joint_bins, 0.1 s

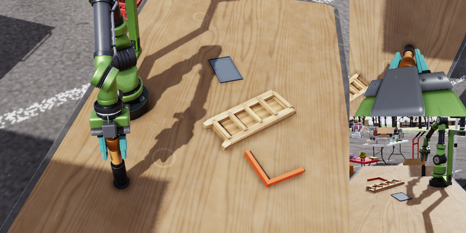R joints 48 -5 -25 130 -14 42 -11, 99 -322 160, 10 -29 -95, -94 -34 1, 39. Camera 374 -795 888, -16 65 -74, 97 24 1

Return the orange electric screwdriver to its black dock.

128 128 128 128 128 128 128 162
